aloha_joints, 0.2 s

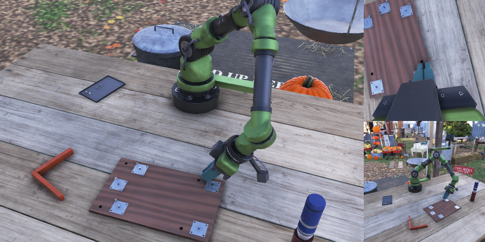R joints -62 46 -33 98 -24 72 107, 353 160 794, -1 -53 -85, -100 1 0, 6. Camera 966 331 1502, -72 -29 -64, -36 93 -1
[-1.077, 0.795, -0.570, 1.707, -0.412, 1.252, 1.865, 0.07]

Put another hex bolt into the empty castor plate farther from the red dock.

[-1.054, 0.788, -0.534, 1.707, -0.446, 1.257, 1.902, 0.08]
